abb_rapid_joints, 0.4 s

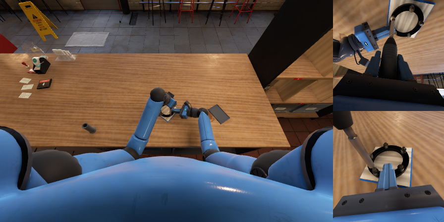R joints 3 6 70 67 -68 85, 527 -53 37, 33 83 -44, 93 -36 1, 0. L joints -27 9 111 7 -92 -12, 505 -35 188, 37 -33 -87, 66 75 0, 38. Torso joints 699. Base. Head 0 62. Camera 93 -1 846, 47 0 -88, 0 -100 0
T_ROB_R: MoveAbsJ [3.4,6.1,70.3,66.6,-68.3,85.0], vmax, fine, tool0;
T_ROB_R: g_MoveTo 0.0;
T_ROB_L: MoveAbsJ [-27.3,9.4,111.3,7.0,-92.1,-12.2], vmax, fine, tool0;
T_ROB_L: g_MoveTo 38.2;
Set_torso [699.0];
Set_base [0.0,0.0,0.0];
Set_head [0.0,62.1];

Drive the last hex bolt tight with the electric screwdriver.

T_ROB_R: MoveAbsJ [3.3,6.3,69.6,66.1,-68.0,85.0], vmax, fine, tool0;
T_ROB_L: MoveAbsJ [-27.5,9.4,110.4,7.0,-91.2,-12.1], vmax, fine, tool0;
T_ROB_L: g_MoveTo 25.4;
Set_base [0.0,-0.1,0.0];
Set_head [0.1,62.2];
